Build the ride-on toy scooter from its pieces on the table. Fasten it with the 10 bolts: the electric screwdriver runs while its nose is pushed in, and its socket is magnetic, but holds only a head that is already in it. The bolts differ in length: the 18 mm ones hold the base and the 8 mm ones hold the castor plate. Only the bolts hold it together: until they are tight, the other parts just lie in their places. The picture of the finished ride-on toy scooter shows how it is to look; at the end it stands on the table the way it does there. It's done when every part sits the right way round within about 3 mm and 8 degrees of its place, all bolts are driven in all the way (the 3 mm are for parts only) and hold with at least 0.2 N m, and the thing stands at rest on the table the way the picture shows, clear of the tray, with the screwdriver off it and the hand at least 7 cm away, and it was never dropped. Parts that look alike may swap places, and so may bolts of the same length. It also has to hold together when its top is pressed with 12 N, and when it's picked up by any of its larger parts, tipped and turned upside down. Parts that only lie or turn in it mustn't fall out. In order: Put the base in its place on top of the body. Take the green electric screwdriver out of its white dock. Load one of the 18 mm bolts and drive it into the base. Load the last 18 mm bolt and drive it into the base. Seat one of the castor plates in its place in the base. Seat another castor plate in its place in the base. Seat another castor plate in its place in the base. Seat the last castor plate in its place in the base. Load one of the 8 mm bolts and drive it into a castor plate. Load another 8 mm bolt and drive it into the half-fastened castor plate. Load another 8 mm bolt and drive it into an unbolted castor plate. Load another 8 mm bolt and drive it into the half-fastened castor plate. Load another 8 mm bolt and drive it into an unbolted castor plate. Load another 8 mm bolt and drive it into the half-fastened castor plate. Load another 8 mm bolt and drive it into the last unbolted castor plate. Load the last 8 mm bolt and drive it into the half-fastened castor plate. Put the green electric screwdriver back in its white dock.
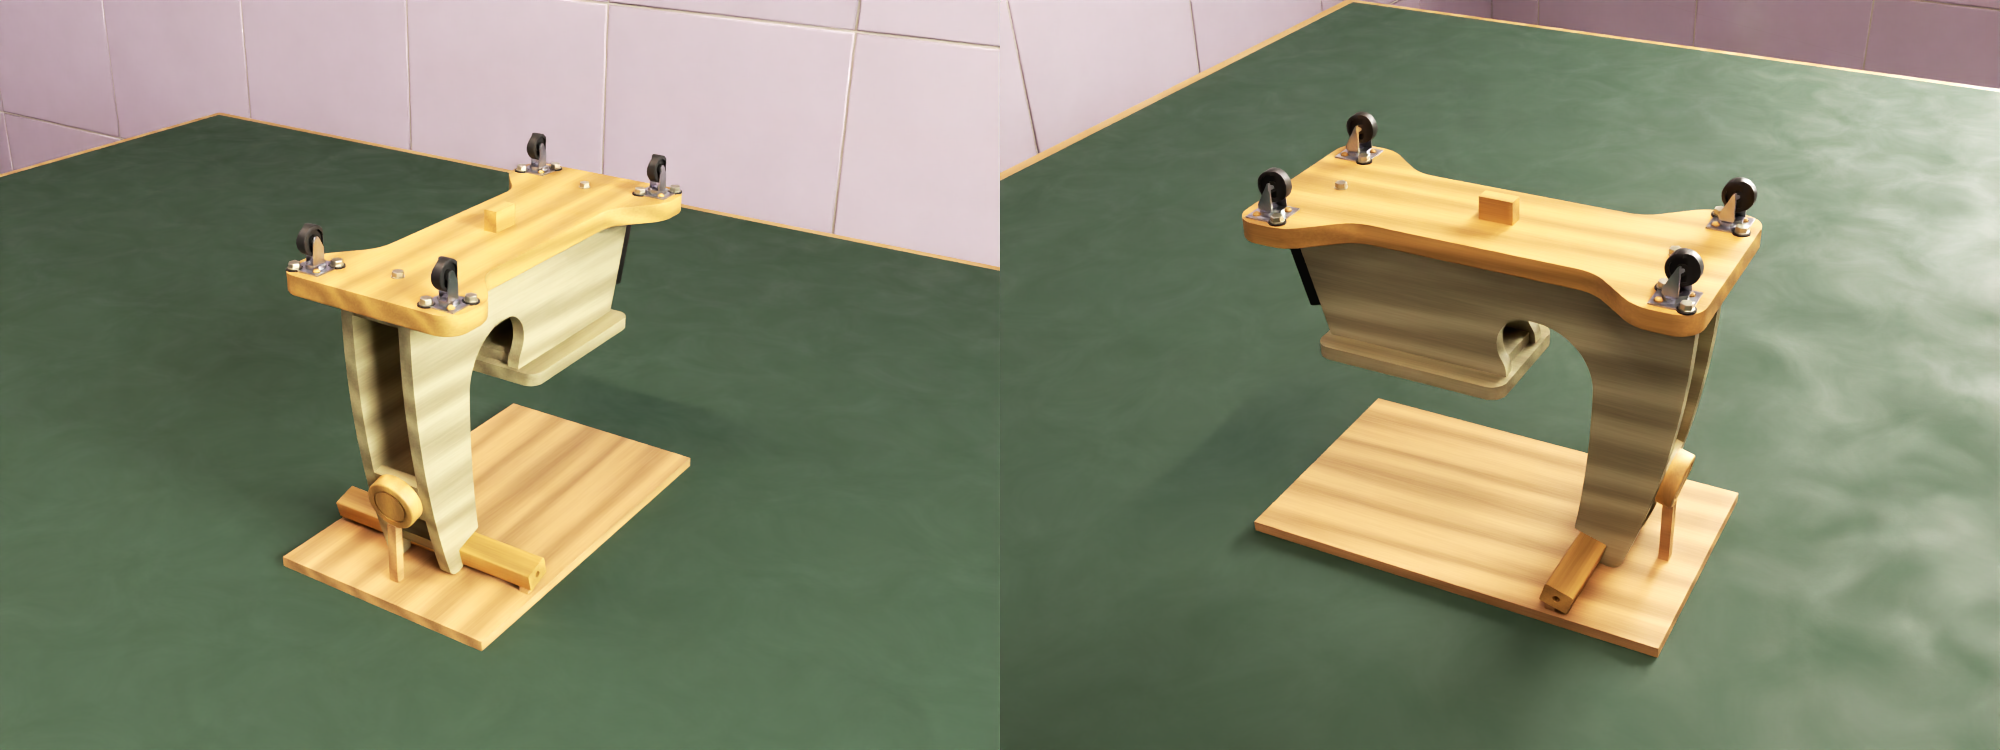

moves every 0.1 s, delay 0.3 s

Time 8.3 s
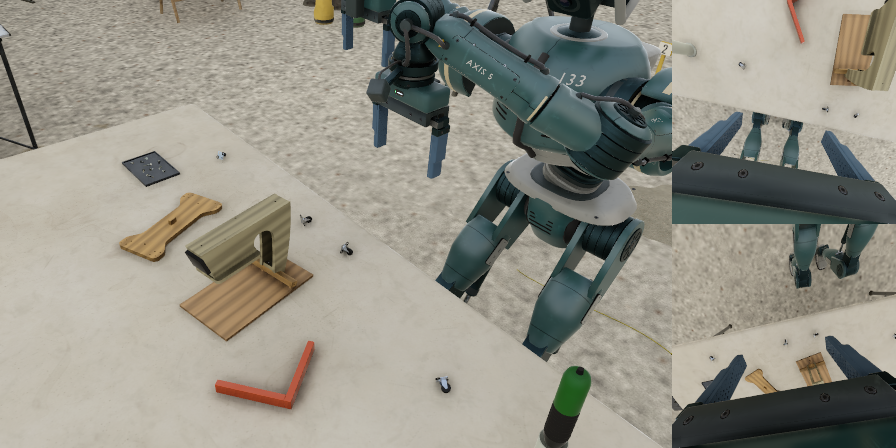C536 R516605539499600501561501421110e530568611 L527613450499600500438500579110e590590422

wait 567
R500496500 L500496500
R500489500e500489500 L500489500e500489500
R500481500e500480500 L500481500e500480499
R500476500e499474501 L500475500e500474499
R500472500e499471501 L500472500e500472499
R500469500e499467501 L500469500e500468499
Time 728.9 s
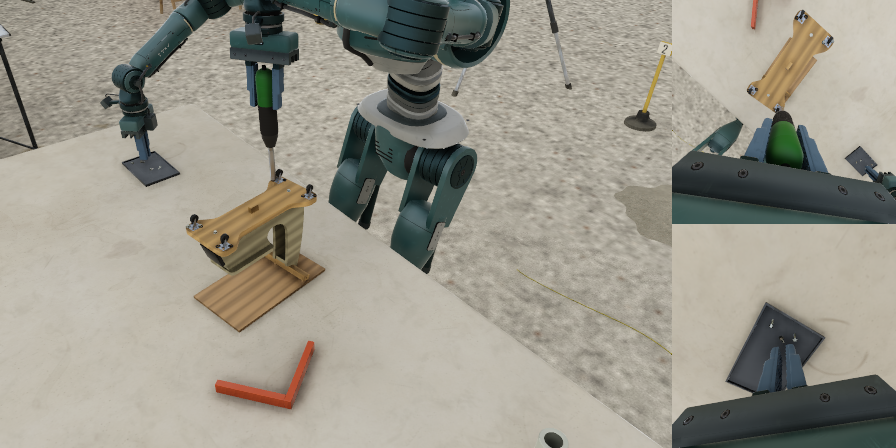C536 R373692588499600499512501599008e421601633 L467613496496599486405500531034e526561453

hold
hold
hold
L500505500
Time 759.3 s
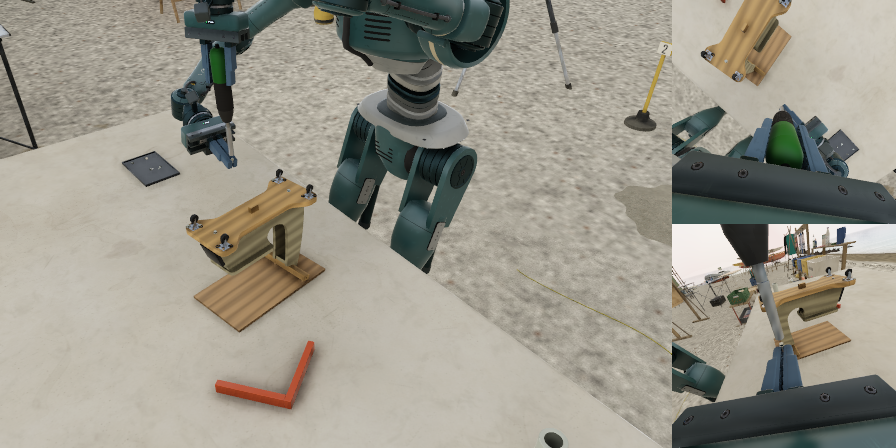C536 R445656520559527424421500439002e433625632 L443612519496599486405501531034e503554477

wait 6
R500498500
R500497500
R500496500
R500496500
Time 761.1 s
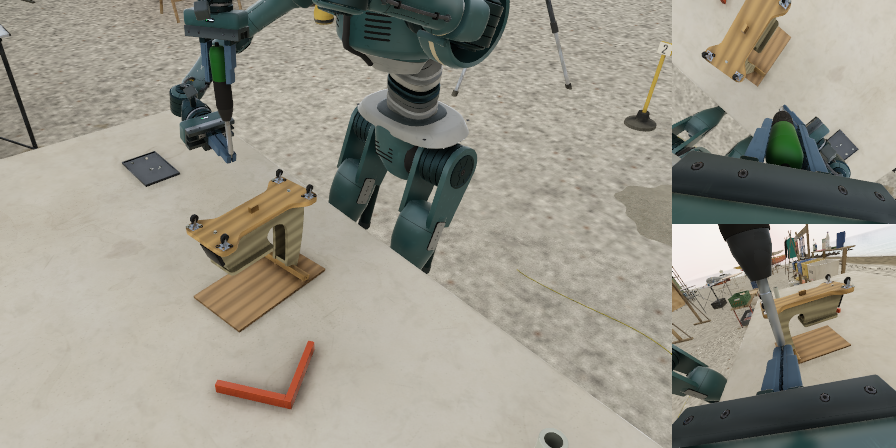C536 R445653519560522423421501439002e434626632 L443611519496599486405501531034e503553477

R501497499490500492500
R501498499493500494500
R501498499496500497500 L501503500
R500500500
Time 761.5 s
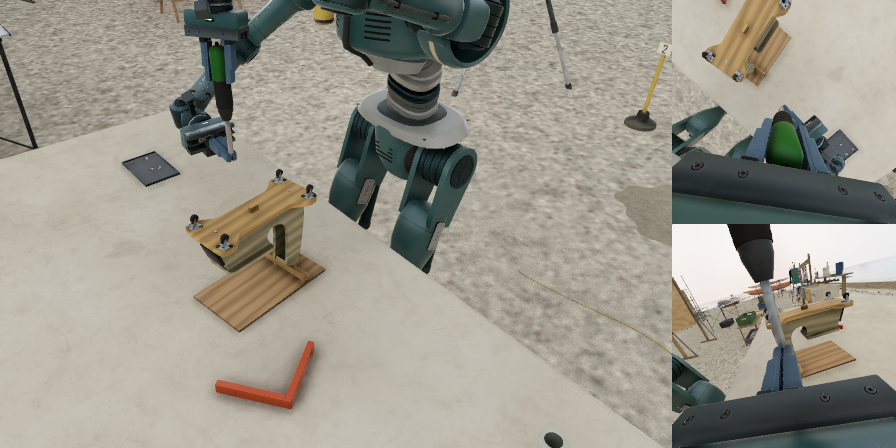C536 R446652519561503421421500439002e439632630 L443611519496599486405501531034e503553477

R501503500
R501503500
hold
hold
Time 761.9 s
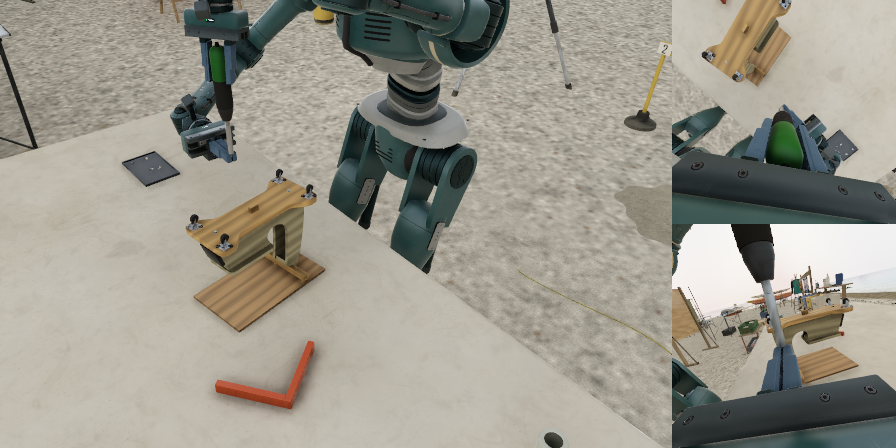C536 R446652519561499421421500439001e440634630 L443611519496599486405501531034e503553477

L500500501501500500500
R500500500
L500500500
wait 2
R500500500500500500514
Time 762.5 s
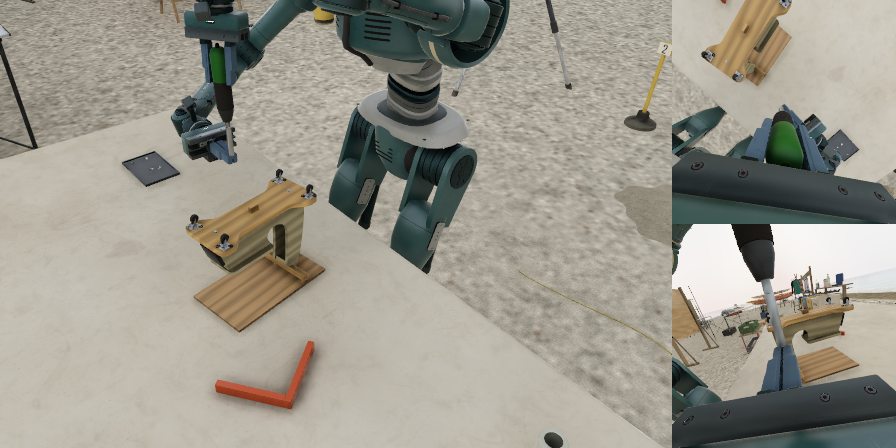C536 R446653519561499421421500439001e440634629 L443611519496599486405501531034e503553477

L500500501
hold
hold
hold
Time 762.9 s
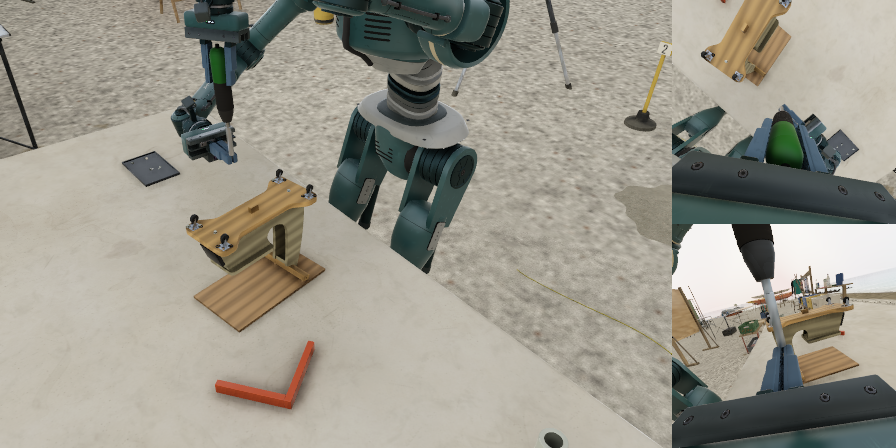C536 R446653519561499421421500439007e440634629 L443612519496599486405501531034e503554476

R499501502
R497502504
R496502506
R497502507
R498501505
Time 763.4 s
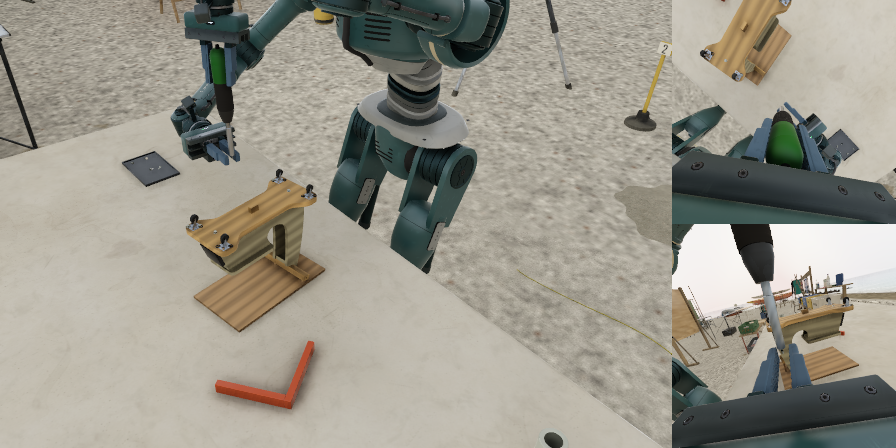C536 R445653519561499421421500439015e440634630 L443612519496599486405501531034e503554476

hold
hold
hold
R500500500
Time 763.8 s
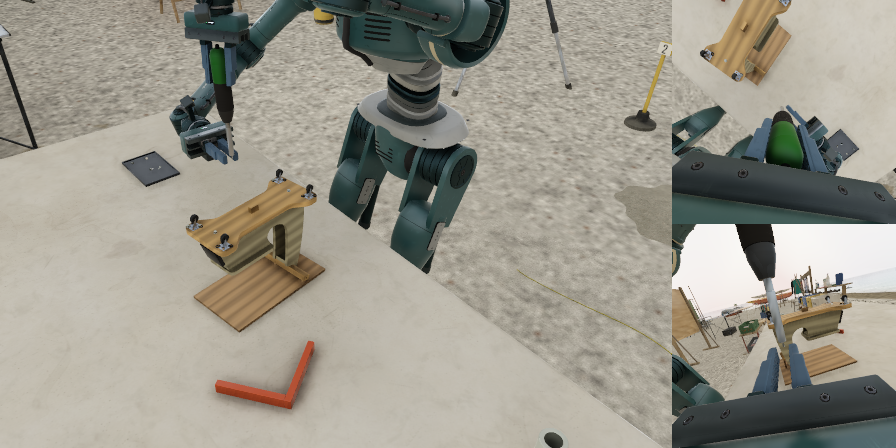C536 R444654522561499421421500439015e440634631 L443612519496599486405501531034e503554476

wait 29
R500500501 L500498500
R496502504 L502493499
R491504510502500500500 L505488497
R482508518510501501500 L516488489e515490488
R474513525520501501500 L527489480
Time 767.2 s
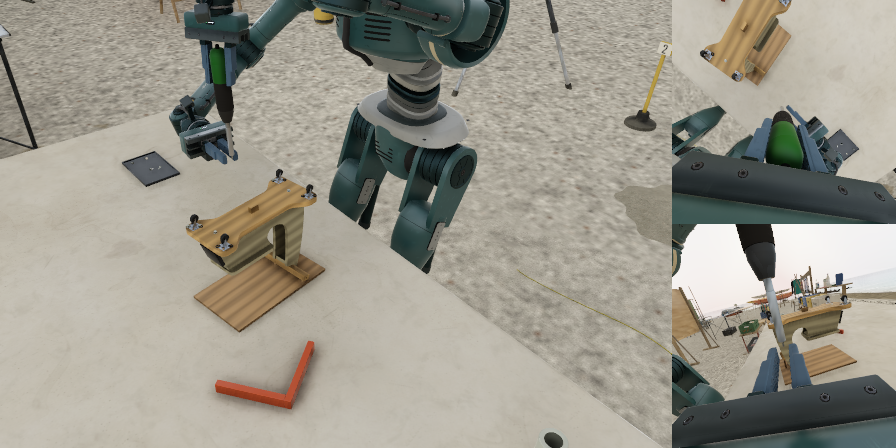C536 R444654522561499421421500439015e440634631 L443612519496599486405501531034e503554476

R468518529528502502500e479466517 L534489473
R464522531532504503500 L536487471
R460523532533507504500 L537487472
R458523533534509504500 L537488474
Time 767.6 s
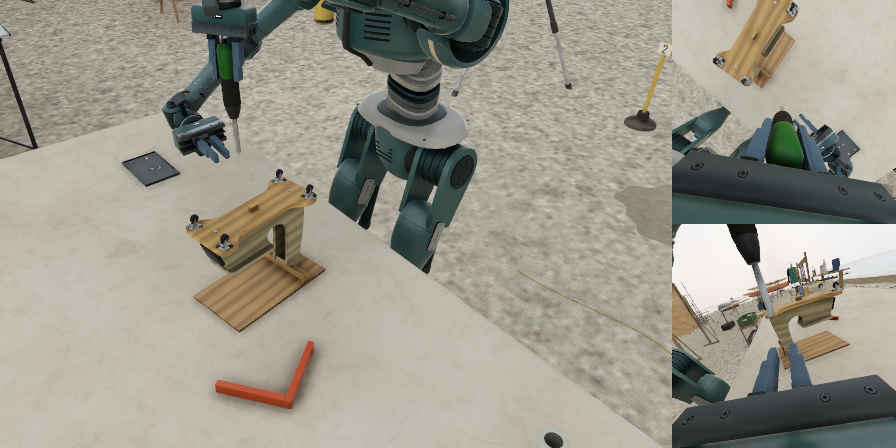C536 R437657529561511421420509440015e437628636 L449608515496599486405500531034e509551471

R458523534533510505500 L535490475
R459524533532512505503 L531494478e534499483
R458524533531514506500 L519501486
R457522534531515508500 L508506494
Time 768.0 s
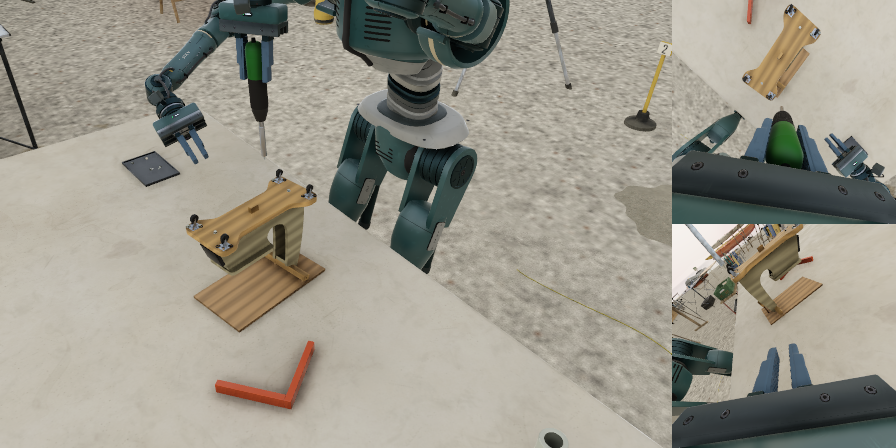C536 R421666543553549431415531458015e430614641 L464603502496599487405500531034e524549459

R456519534530516510496 L501506499
R456517533528517511500
R457515533527519512500
R459516534526519513500
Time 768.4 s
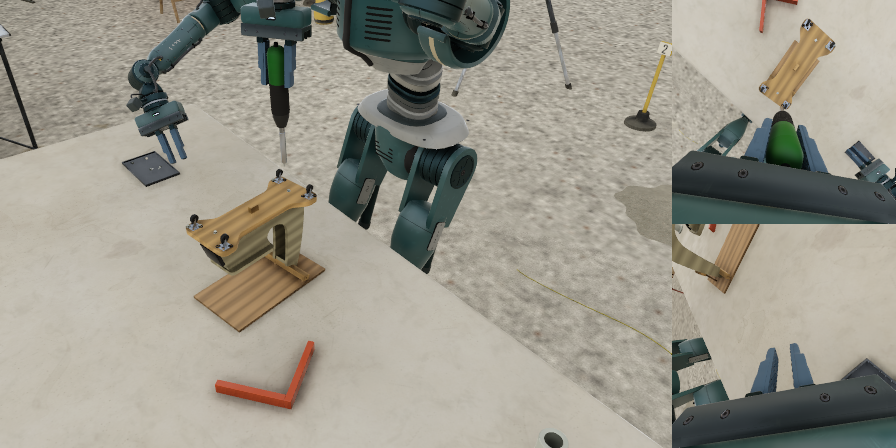C536 R404676557536581453407536492018e426607640 L473603496496599486405500531034e534550453

R465520529522517514500
R474523522518514512500
R487521511510509508500
R496516503
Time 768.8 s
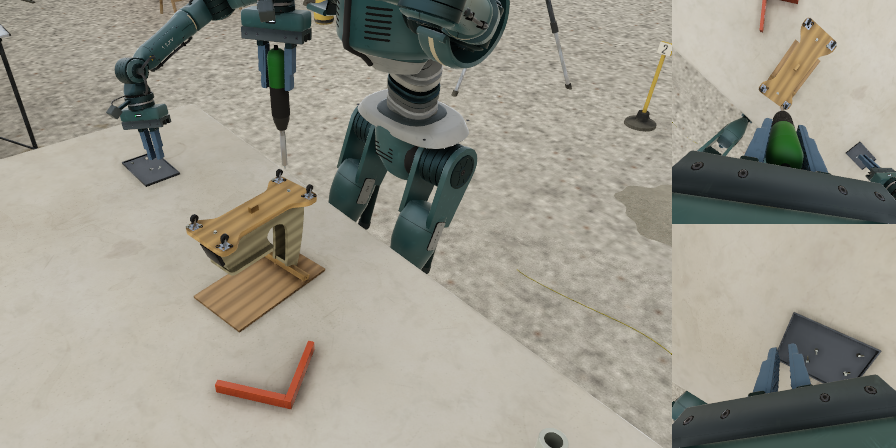C536 R383684574510599487406514532014e423604635 L473604496496599486405501531034e533550453

R501509500
hold
R501501500
hold
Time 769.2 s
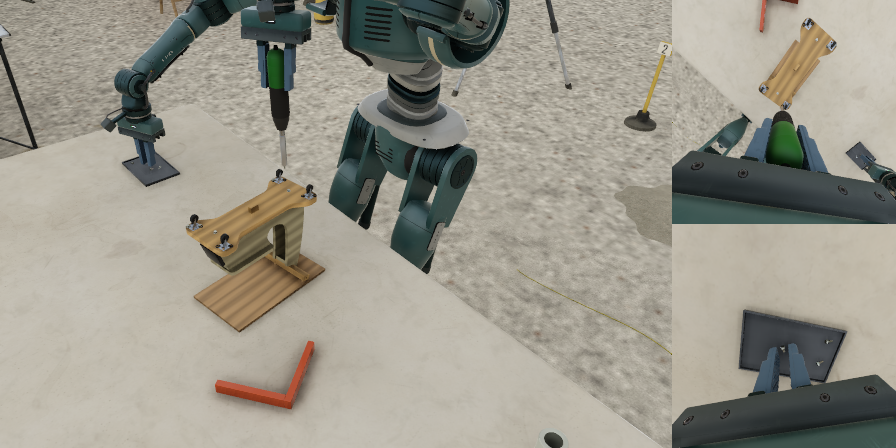C536 R378692578500600499410500544014e422606631 L473604496496599486405501531034e533550453

hold
hold
hold
hold
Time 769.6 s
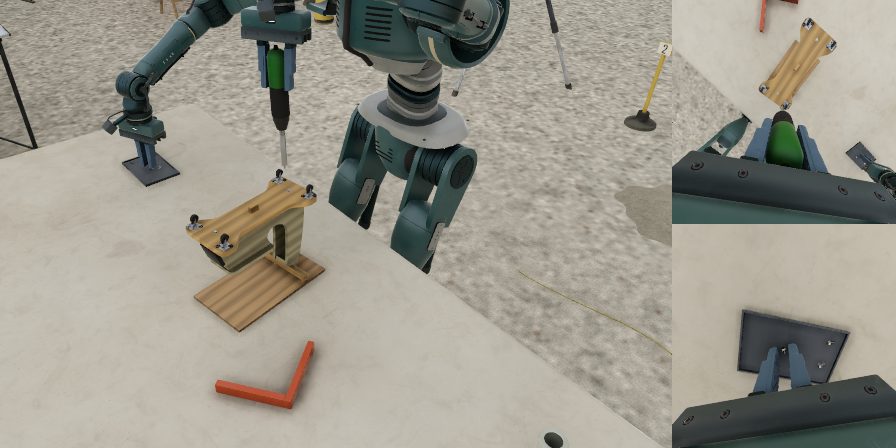C536 R378693578500600499410500543014e422606631 L473604496496599486405501531034e533550453

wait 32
L500501500
L499503500
L499505500
L499505501
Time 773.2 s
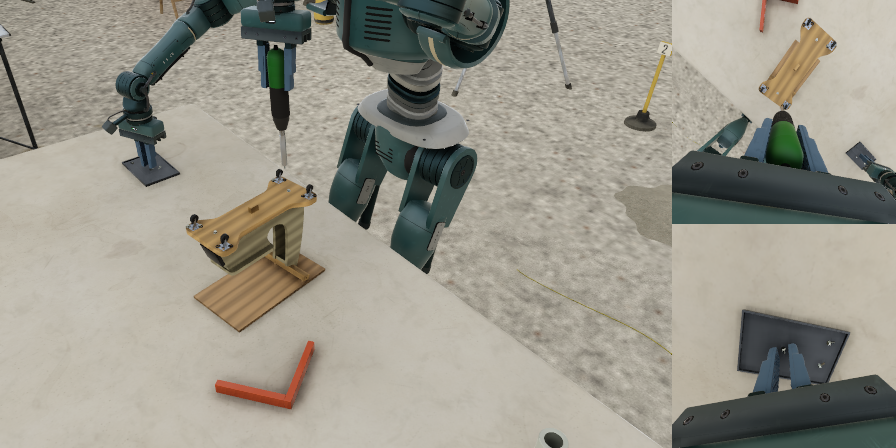C536 R378693578500600499410500543014e422606631 L473604496496599486405501531034e533550453

L500505501
L501505501
L500505500
L500504500
